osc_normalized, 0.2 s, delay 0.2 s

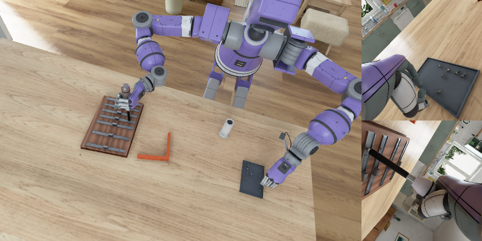R 543 -487 164, 36 -93 -9, 93 36 -7, 0, tips 36 64 102, 20 37 69, 5 36 69, -9 32 63. L 607 202 24, 5 -3 -100, -87 50 -5, 1, tips 18 -35 106, 18 -59 108, 6 -44 74, -10 -40 66. Base. Camera 1077 -156 902, -59 -5 -81, -26 96 13

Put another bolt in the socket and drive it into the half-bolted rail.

[0.000, 0.000, 0.000, 0.000, 0.000, 0.000, 1.00, 0.000, 0.000, 0.000, 0.000, 0.000, 0.000, 0.000, 0.000, 0.000, 0.000, 0.000, 0.000, -0.023, -0.016, -0.017, 0.002, 0.000, -0.034, 0.97, 0.000, 0.000, 0.000, 0.000, 0.000, 0.000, 0.000, 0.000, 0.000, 0.000, 0.000, 0.000, 0.000, 0.000, 0.000]
